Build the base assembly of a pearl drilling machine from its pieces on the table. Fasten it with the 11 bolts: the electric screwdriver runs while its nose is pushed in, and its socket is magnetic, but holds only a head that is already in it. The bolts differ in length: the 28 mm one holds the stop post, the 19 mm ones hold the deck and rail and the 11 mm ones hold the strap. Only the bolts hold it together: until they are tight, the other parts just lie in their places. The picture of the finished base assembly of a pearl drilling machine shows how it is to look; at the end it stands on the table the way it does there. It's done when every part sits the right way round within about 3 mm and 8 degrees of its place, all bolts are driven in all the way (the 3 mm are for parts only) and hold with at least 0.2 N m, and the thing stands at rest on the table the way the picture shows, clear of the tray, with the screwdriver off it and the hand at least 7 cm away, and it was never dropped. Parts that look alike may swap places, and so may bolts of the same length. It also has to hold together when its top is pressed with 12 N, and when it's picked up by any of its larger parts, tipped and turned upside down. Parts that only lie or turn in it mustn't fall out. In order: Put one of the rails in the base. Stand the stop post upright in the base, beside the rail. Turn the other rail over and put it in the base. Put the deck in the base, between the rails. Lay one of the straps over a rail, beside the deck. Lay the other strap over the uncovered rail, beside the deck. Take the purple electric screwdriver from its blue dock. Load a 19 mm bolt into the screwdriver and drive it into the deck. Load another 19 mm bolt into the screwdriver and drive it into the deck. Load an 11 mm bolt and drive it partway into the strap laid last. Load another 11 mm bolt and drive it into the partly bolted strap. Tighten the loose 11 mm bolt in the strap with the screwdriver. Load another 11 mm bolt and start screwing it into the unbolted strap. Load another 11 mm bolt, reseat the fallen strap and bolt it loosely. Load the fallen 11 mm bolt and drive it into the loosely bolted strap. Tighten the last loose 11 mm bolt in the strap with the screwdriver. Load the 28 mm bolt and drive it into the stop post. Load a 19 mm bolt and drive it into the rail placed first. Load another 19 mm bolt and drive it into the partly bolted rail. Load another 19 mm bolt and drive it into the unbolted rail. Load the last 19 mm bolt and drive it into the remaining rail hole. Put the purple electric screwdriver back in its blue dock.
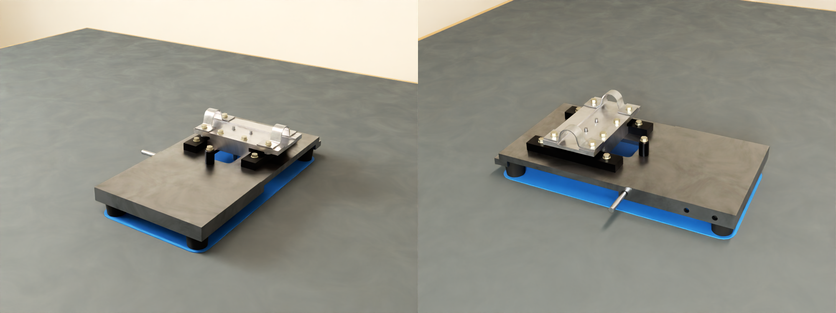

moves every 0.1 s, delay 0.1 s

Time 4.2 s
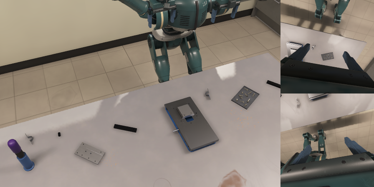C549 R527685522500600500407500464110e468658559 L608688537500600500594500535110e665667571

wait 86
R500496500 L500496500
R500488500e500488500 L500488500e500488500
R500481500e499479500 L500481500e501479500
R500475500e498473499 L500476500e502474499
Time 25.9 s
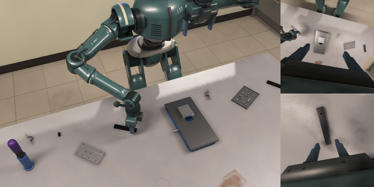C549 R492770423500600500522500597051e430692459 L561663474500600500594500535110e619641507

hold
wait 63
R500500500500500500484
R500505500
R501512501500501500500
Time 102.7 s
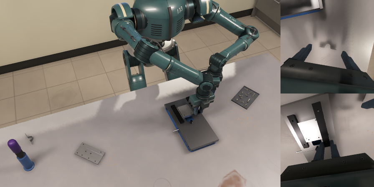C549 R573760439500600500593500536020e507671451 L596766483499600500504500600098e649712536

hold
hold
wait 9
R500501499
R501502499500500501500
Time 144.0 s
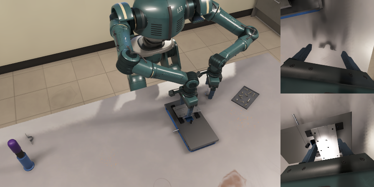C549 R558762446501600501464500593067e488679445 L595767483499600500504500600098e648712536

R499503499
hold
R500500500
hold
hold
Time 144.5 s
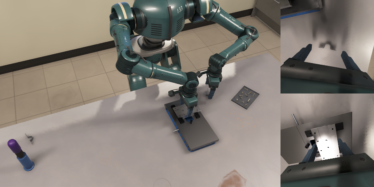C549 R558763446501600501464499593067e488680445 L595767483499600500504500600098e648713536

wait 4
R499500499
R498501499
hold
hold
R498501499
hold
R499500500500501500500
R500500500
hold
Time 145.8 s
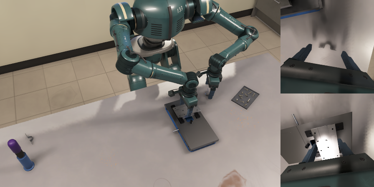C549 R558763446501600501465500593067e487679445 L595767483499600500504500600098e648713536

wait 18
R501500500
hold
R501500500
R501501500
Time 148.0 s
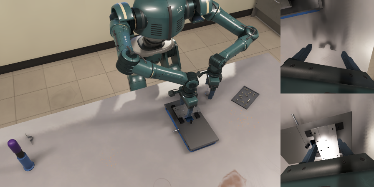C549 R558763446501600501465500594067e488680445 L595767483499600500504500600098e648713536

hold
R500502500
R500503499
R500504499
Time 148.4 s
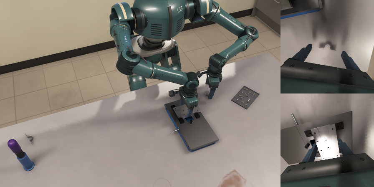C549 R558763446501600501465500594067e488680445 L595767483499600500504500600098e648712536

R500500500
hold
hold
hold
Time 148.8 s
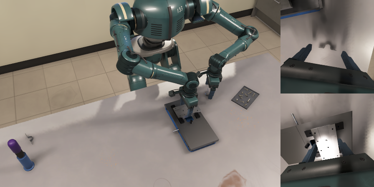C549 R558763446501600501465500594067e488680445 L595767483499600500504500600098e648713536

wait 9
R500500500500500500514
R500500500500500500509
hold
hold
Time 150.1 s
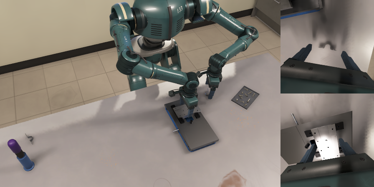C549 R558763446501600501465500594076e488680445 L595767483499600500504500600098e648712536

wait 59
L500500500500500500484
R500496500 L503504501500499500500
R500491500 L507509501500498500500
R499483501500495499500 L507514502
R498476503501488497500 L503517501
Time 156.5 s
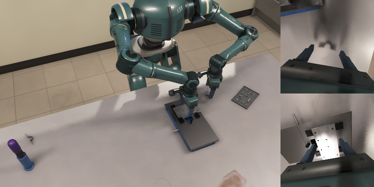C549 R558761446501600501465500594076e488679445 L597769483499600500502500600082e649713537

R495468505501479494500 L501515500
R493459509501469492500 L500511500500500500460
R491453511500462490500 L500506500500500500460
R491450512498459488500 L500502500500500500460
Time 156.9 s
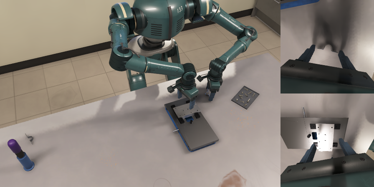C549 R556747449509600503438503579076e479673444 L598775483499600500502500600073e648715538

R490450513497457487500 L500500500500500500460
R490451514495457487500e467489505 L500500500500500500490
R489453514494460487500 L500500500500500500490
R488455513494463487500 L500500500500500500490
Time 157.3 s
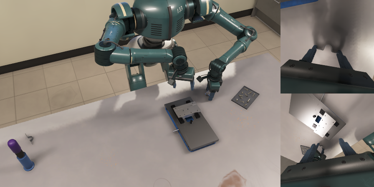C549 R552726454524597508406521526076e464668446 L598775483499600500502500600066e648715538

R488463513494469489500
R489472513494476491500
R492481511496482493500
R494488508497488496500
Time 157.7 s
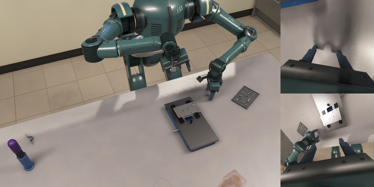C549 R547709460536592513410538479076e453666449 L598775483499600500502500600066e648715538

R496494505498493498500
hold
hold
hold
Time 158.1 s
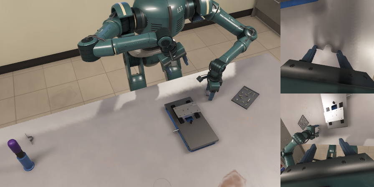C549 R545706462538591515415541467076e450667449 L598775483499600500502500600066e648715538

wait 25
R500500500500500500460
R500505500502500496460 L500496500
R501514501504500491460e484513503 L500490500
R503524501506500484468 L496483499499498503500
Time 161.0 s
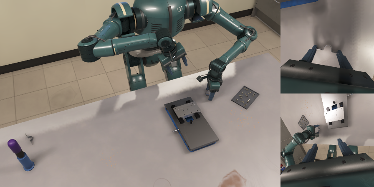C549 R545707462540590516416543468063e449668450 L598775483499600500502500600066e648714538

R505532502508500477500 L492478497497497507500
R506533503509500476500 L484471494495495514500
R506527503508500478500 L475463491494493520500
R507519503506500484500 L468460489494491525500
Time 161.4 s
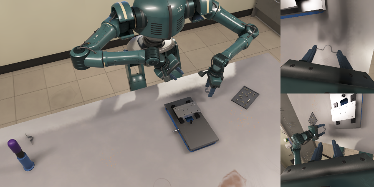C549 R547719463564572525432569474031e437682454 L594765482488599496497504600066e650711540

R507513503504501490500 L464460487493490528500
R505507502502501495500 L463462486494490530500
L462464485494491530500
L462467484495492529500
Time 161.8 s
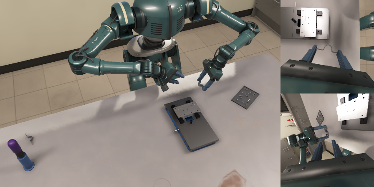C549 R550725464576558529445581479031e434691456 L579748476452586483480508598066e651711544

L463469484496493527500
L466476485498495522500
L469485487498496517500
L475492491499497513500
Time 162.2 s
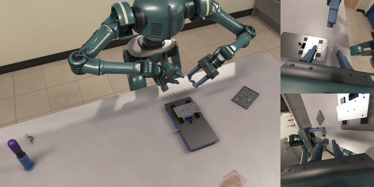C549 R550725464576558529445581479031e434691457 L563735470425561473468503595066e648717544

L483495494499498508500
L491498496499499504500
hold
hold
